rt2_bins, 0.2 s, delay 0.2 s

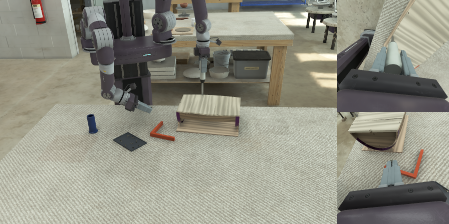R 323 34 117, 14 84 -52, 99 -17 0, 2. L 236 348 267, 0 -1 -100, 100 -8 0, 34. Base. Camera 1728 -164 841, -87 18 -46, 23 97 -4

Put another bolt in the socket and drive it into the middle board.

0 128 128 128 128 128 128 247 128 128 142 128 128 128 190 128 128 128
